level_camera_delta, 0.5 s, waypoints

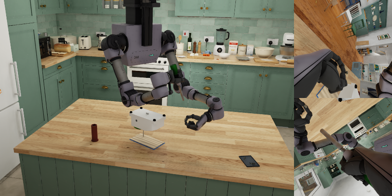R 234 406 1530, 95 -19 27, -18 38 91, 0, tips 33 78 94, 26 110 122, 5 36 69, -11 31 66, -25 27 67. L 232 682 1531, -98 -8 17, 18 -59 78, 0, tips 16 -39 108, 21 -51 109, 5 -44 67, -12 -42 59, -28 -39 54. Base. Camera 901, 0 33 94, 100 -1 0

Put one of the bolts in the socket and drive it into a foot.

R499501499500500503500t500500499i500500499m500507490r499509482l498510478 L499482497499500501500t502498500i500504498m500500500r500500500l500500500 B500500500
